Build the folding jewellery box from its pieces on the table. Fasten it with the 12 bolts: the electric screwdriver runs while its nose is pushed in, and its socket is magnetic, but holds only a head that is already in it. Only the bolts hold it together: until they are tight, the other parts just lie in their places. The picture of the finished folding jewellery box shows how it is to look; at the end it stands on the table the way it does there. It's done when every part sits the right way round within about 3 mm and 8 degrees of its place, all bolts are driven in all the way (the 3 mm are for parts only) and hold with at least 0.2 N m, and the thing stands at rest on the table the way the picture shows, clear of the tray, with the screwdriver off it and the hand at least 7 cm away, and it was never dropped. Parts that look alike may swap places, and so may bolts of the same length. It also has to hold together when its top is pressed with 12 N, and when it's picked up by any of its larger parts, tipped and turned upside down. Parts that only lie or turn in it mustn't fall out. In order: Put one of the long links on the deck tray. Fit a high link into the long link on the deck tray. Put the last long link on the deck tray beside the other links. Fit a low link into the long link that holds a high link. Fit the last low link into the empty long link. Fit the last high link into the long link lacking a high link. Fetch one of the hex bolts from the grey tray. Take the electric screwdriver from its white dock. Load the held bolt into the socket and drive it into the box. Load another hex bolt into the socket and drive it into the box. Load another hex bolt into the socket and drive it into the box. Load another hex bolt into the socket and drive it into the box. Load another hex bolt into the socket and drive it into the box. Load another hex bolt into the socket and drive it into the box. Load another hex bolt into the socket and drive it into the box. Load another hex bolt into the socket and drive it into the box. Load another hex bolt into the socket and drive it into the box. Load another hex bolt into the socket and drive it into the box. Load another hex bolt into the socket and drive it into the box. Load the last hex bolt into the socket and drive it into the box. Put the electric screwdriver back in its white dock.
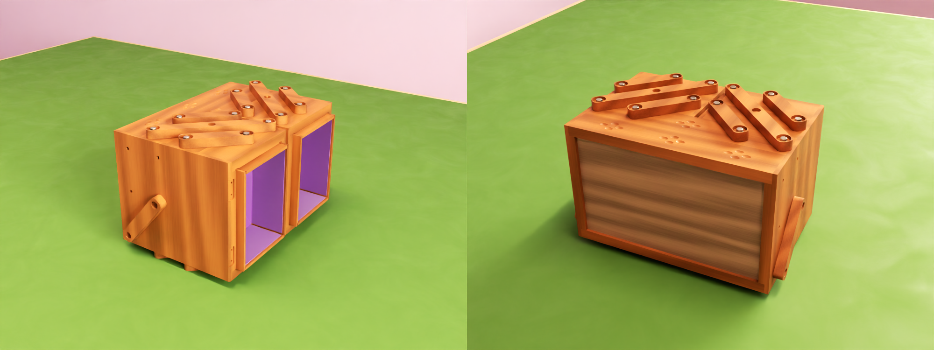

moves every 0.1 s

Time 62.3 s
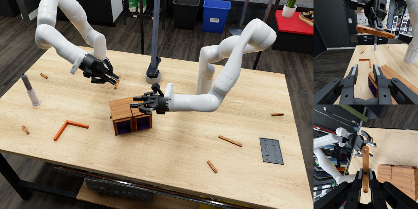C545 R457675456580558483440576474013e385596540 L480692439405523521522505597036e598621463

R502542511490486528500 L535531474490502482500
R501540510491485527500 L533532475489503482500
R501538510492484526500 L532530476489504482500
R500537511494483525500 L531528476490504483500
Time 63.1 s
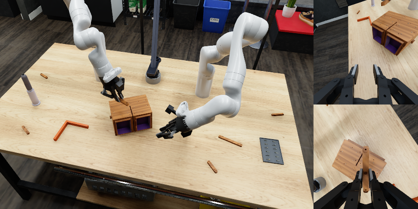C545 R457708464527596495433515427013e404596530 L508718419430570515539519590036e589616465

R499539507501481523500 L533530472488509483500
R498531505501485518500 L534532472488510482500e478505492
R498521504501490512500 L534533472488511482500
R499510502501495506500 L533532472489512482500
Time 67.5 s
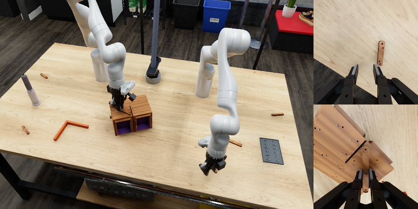C545 R457725466500600500450500413013e416602517 L565755397500600500588500548036e573625456

R500502500 L529511516500501500500
R500503500 L517513510
R500504500 L509512505
L502508501
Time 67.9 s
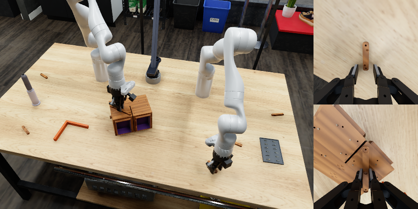C545 R457725466500600500451500413013e416602517 L572760400500600499588501547036e579624456

hold
hold
L500500500500500500464
hold
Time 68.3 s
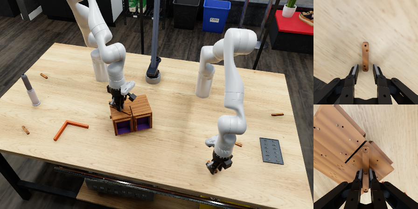C545 R457725466500600500451500413013e416602517 L572760400500600499588500547027e579625456

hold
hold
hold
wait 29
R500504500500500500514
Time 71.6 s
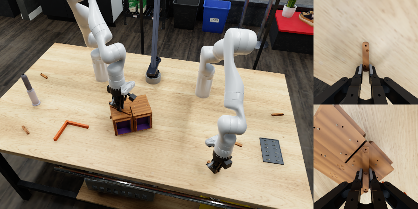C545 R457725466500600500451500413013e416602517 L572760400500600500588500547013e579625456

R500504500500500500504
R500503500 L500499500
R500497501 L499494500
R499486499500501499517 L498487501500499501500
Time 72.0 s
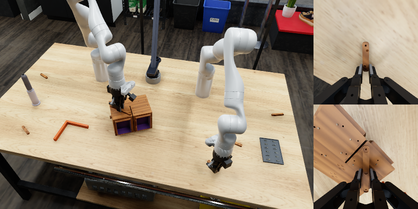C545 R457725466501600500451500413017e416602517 L572759400500600499588501547013e579624456

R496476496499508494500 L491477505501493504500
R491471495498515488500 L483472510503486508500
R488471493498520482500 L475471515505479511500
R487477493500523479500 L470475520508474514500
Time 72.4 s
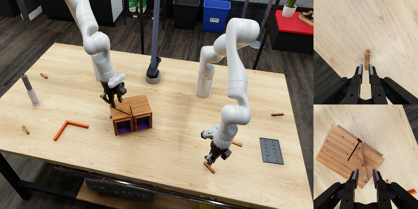C545 R453713464519598495433510427034e408598526 L563747406487599503573508567014e581618462

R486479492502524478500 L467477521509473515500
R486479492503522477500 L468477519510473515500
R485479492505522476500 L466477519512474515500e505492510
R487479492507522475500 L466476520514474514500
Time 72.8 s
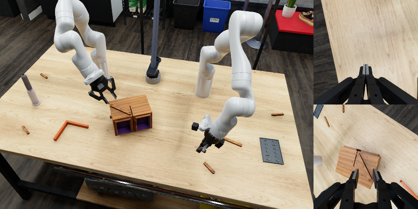C545 R446704461548587489420538454034e394596534 L548737414464593508539507592000e584613467

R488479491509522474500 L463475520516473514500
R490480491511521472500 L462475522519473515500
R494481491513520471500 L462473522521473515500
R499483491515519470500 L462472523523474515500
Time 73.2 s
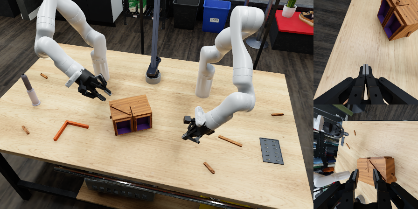C545 R443696457574565484433573488034e380599535 L532725423441580513500484599000e586610471

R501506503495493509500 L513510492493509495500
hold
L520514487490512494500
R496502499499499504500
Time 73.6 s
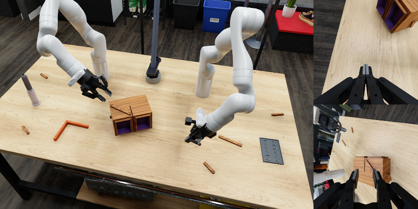C545 R443699458566573485426563476034e383598535 L537729420449585512512493599000e586611470

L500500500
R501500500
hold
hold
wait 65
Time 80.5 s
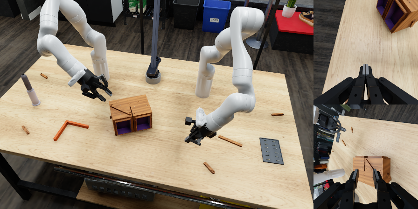C545 R443699458566574486426562476034e383598535 L537729420449585512512494599000e585611470

L500500500500501500536
L501502496497505498500
L503506491493510494500
L505511484488519489500
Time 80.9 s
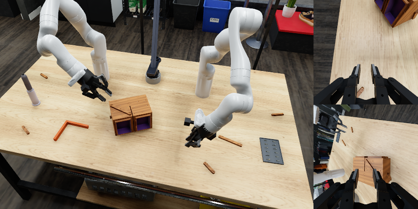C545 R443699458566574486425562476034e383598535 L538731417455589511523500597036e584611470

L508516477484527484500
L509520471483532481500
L511523465485534480500
L512526461489531481500e464521479
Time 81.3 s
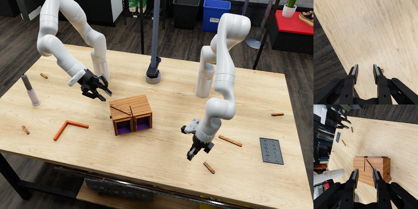C545 R443699458566574486425562476034e383598535 L543740404484599504566507575036e573615465

L511527458492526483500
L510528459495517488500
L510526462497509493500
L509520471
